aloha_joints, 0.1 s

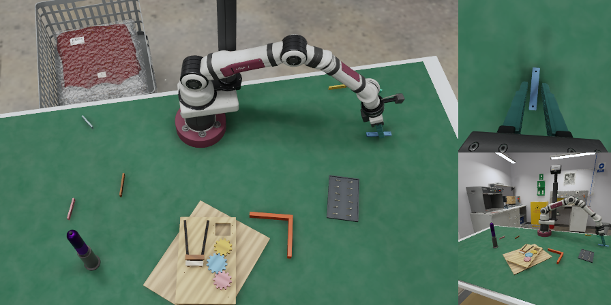R joints -76 61 70 -3 32 161, 129 585 25, 4 37 -93, 99 -13 0, 25. Camera 978 -49 1504, -50 7 -87, 16 99 -1
[-1.334, 1.065, 1.214, -0.058, 0.565, 2.812, 0.31]

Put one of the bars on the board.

[-1.333, 1.074, 1.211, -0.055, 0.557, 2.812, 0.31]
